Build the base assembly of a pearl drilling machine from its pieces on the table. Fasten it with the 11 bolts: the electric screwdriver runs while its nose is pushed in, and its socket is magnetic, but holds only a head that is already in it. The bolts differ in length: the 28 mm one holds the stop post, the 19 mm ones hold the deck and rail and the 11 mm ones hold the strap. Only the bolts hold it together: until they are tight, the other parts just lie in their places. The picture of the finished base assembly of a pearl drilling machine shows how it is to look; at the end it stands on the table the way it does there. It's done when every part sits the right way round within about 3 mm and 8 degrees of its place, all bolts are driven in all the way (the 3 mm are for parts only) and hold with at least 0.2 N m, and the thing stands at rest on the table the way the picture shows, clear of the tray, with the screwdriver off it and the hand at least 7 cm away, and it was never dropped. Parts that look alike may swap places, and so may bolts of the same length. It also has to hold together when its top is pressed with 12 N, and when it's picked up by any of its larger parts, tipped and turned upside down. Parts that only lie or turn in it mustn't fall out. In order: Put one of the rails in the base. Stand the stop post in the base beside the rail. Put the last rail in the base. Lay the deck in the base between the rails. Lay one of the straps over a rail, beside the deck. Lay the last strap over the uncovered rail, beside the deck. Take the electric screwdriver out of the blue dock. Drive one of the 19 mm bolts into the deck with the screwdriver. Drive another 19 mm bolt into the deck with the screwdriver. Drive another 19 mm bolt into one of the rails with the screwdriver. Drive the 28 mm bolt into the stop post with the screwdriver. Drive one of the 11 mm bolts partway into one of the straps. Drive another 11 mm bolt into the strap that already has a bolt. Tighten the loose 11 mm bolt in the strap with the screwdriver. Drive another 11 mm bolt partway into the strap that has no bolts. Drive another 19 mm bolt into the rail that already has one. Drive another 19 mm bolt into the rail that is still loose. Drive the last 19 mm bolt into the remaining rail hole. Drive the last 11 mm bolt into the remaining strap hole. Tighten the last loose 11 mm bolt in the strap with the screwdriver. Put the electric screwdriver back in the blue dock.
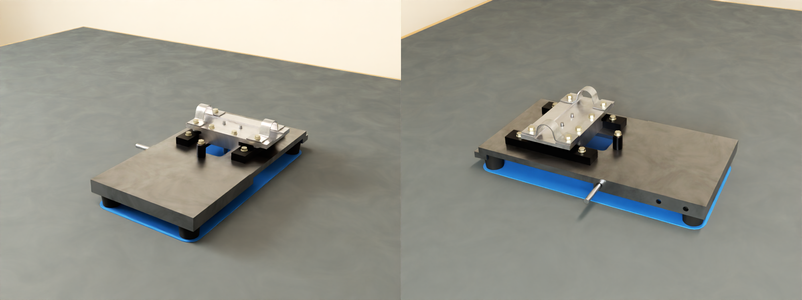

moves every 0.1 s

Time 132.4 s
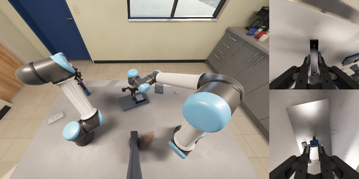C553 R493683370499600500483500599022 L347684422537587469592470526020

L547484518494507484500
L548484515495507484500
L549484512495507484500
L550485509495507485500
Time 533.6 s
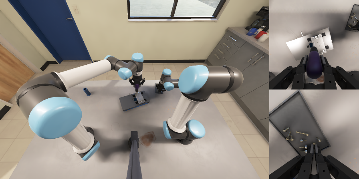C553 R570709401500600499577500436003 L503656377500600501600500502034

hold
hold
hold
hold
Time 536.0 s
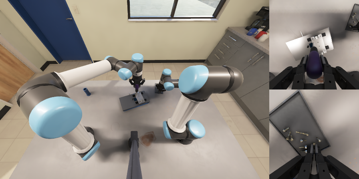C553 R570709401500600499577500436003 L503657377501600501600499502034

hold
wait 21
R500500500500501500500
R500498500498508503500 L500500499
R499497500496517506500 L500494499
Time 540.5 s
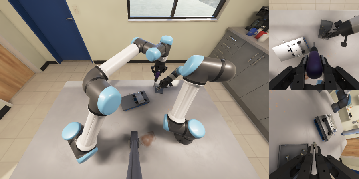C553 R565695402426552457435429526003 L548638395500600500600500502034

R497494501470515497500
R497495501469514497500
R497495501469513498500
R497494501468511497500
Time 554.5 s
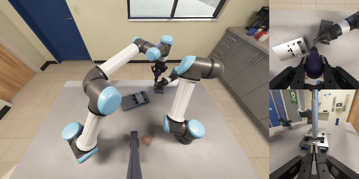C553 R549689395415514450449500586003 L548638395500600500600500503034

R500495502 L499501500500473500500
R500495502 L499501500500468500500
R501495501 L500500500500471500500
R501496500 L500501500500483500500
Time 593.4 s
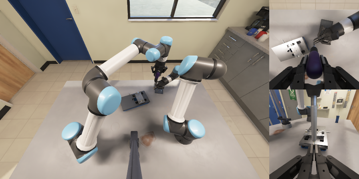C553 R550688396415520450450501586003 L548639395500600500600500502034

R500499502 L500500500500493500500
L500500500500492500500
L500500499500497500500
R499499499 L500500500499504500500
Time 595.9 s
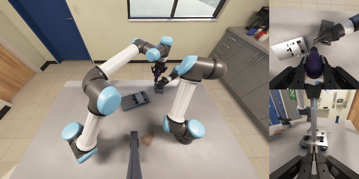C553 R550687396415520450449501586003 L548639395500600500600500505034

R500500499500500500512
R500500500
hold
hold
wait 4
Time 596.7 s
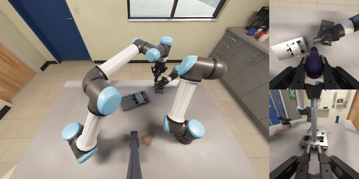C553 R550687396415520450449501586018 L548639395500600500600500505034

hold
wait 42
R502500501503499499500
R507501504512498496500
R511502507520496492500
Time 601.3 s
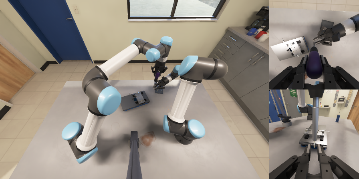C553 R551687397417526451448495585018 L548639395500600500600500505034

R514503509526493489500
R517503510529491488491 L495499498
R518504510529489487500 L484500493
R517506508528487485500 L472500488500501500500
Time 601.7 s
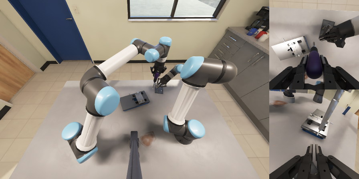C553 R558689401430557458435472571008 L544639394500600500600500505034

R516509507528486485500 L463499483
R516511506527484484500 L457499480500501500500
R516513506525483483500 L455499479500501500500
R516513506523482482500 L456500479500501500500
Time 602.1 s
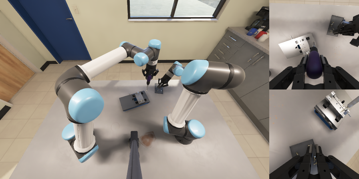C553 R565694404454584472415467540008 L526640386501600500600499504034

R517512505522480481500 L457499478
R517512505520479480500 L456499479
R516513505518480480500 L456500480500501500500
R514514504515482482500 L456502480
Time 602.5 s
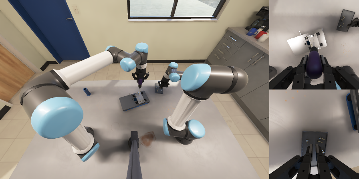C553 R573700406486598491401486504008 L507640376502600501600498502034

R509516502510488487500 L460505481500501501500
R505516501505494492500 L468509486
R502510500502497496500 L481514492
L493515497
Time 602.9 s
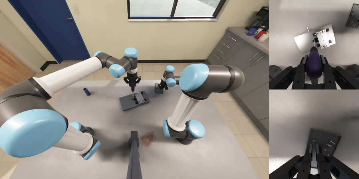C553 R576705407499600499400499491008 L493645370501600501600499502034

L499509499
hold
hold
hold
hold
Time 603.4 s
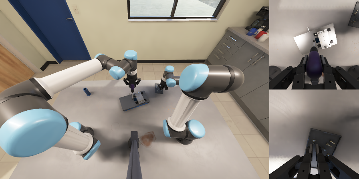C553 R576705407499600499400499491008 L493647370501600500600499502034

L500499500
hold
hold
hold
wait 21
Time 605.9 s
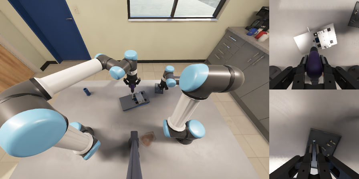C553 R576705407499600499400499491008 L493647370501600500600499502034

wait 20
R500503500 L500500500
R500507500500498500500 L501501500
R500508500 L501501500
R500505500 L500501500
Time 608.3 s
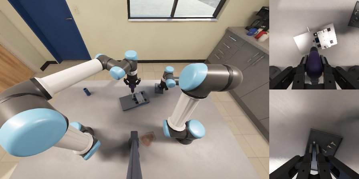C553 R576707407499600499401499489008 L493648370501600500600499502034

R500503500 L500501500
R500502500 L500501500
R500503500
L500501500
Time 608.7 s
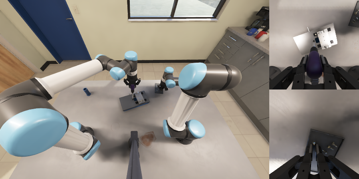C553 R576709407499600499401499489008 L493649370501600500600499502034

R500501499
L501501500
hold
R499501500 L500501500
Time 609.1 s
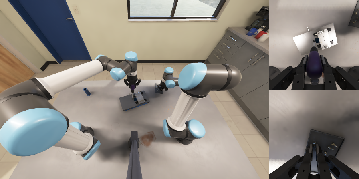C553 R576709407499600499401499489008 L493649370501600500600499502034

hold
L499501500
R500501500 L500501500
L500502500
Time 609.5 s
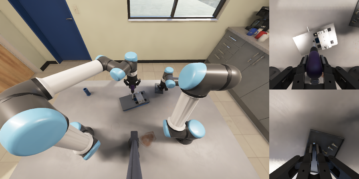C553 R576709407499600499401499489008 L493650370501600501600499502034

hold
hold
hold
hold
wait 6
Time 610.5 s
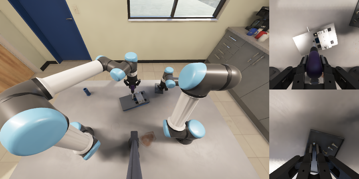C553 R576709407499600499401499489008 L493650370501600501600499502034

L500501500
R500500500 L500505500
L500507500
L500506501
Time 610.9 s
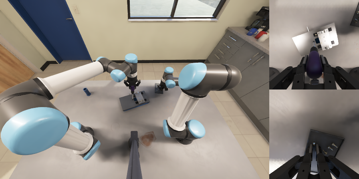C553 R576709407499600499401499489008 L493653370501600500600499502034

L500504501
R500500500500500500492 L499503500
L500502499
hold
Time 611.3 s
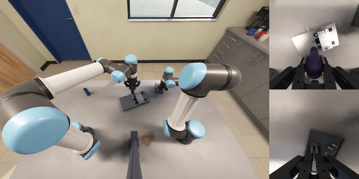C553 R576709407499600499401499489003 L493655370501600500600499502034

hold
L500500501
hold
L499500500
hold
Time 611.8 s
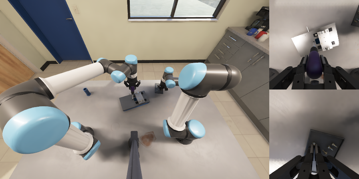C553 R576709407499600499401499489003 L493655370501600500600499502034

L499499499
L500499499
L501500500
hold
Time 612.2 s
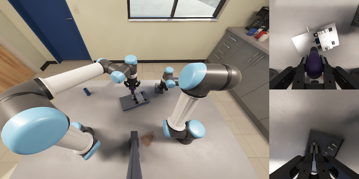C553 R576709407499600499401499489003 L493655370501600501600499502034

hold
L499501500
L499503500
L500504500
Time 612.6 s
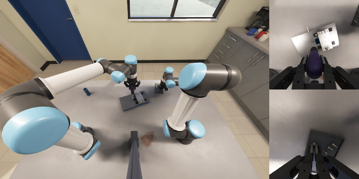C553 R576709407499600499401499489003 L493655370501600500600499502034

L500506500
L500506500
hold
hold
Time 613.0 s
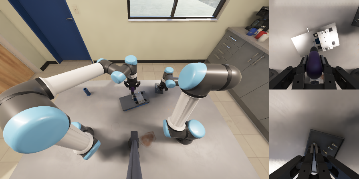C553 R576709407499600499401499489003 L493656370501600500600499502034

hold
hold
hold
hold
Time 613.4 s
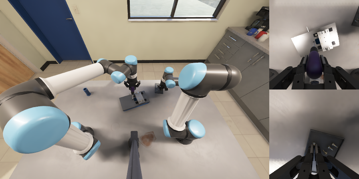C553 R576709407499600499401499489003 L493656370501600500600499502034

hold
hold
hold
hold
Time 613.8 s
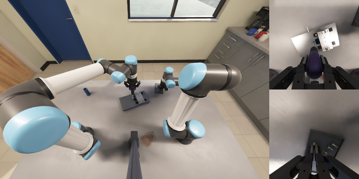C553 R576709407499600499401499489003 L493656370501600500600499502034

hold
hold
hold
hold
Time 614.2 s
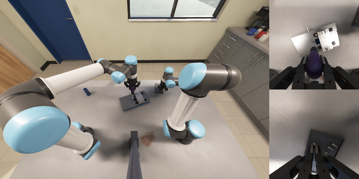C553 R576709407499600499401499489003 L493656370501600500600499502034

hold
hold
hold
hold
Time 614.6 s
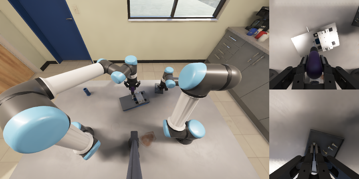C553 R576709407499600499401499489003 L493656370501600500600499502034

hold
hold
hold
hold
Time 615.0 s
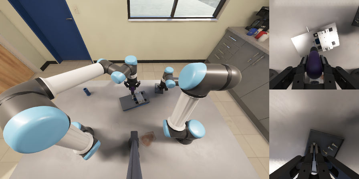C553 R576709407499600499401499489003 L493656370501600500600499502034

hold
hold
hold
R500498500499503502500
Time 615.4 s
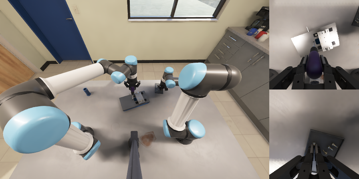C553 R575709407499600499401499489003 L493656370501600500600499502034

R499494500494510509500 L500503500
R498489499489516515500 L500504500
R498486499484520519500
R497485499480522520500
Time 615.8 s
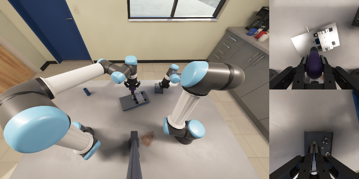C553 R575704406475596484404478517003 L493656370501600500600499502034

R493486498478522520500 L500504500
R490487497476521519500
R488488497474521519500
R488488497472519518500
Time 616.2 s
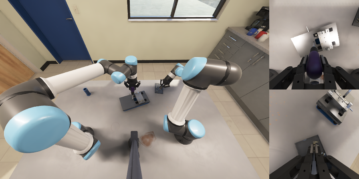C553 R570698405444575466423468556003 L493657370501600500600499502034

R488487497470517516500
R487487497469515515500
R486487496468513515500 L500504500
R481488493469510514500
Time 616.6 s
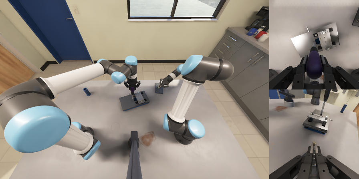C553 R564692403422543454444486581003 L493657370501600500600499502034

R470489487473507511500
R465491482480505508500
R471495483490503504500 L500504499
R480498488
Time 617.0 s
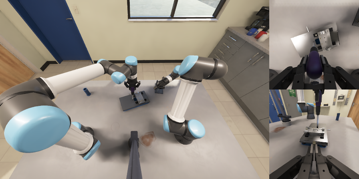C553 R551689396416524451449501586003 L493657370501600500600499502034

R490499494
R498499499 L500504500
hold
hold
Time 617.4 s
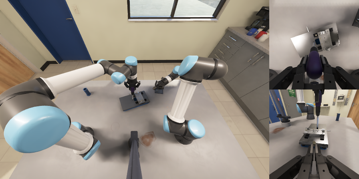C553 R550689396416524451450501586003 L493657370501600501600499503034

hold
hold
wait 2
L500504500
hold
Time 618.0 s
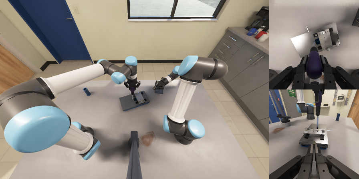C553 R550689396416524451449501586003 L493657370501600500600499502034

hold
hold
hold
L499505499
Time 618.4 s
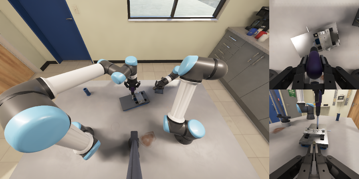C553 R550689396416524451449501586003 L493657370501600500600499502034

hold
L500504500
hold
hold
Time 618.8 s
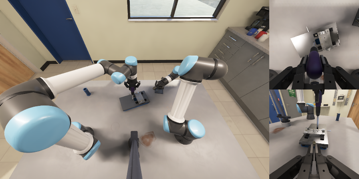C553 R550689396416524451449501586003 L493657370501600500600499502034

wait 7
L500502499
L500498499
L500492499
L500484500
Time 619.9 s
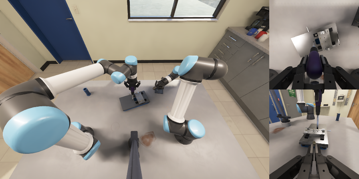C553 R550689396416524451449501586003 L493656370501600501600499502034

L505477503
L520476510
L535480517
L544485520
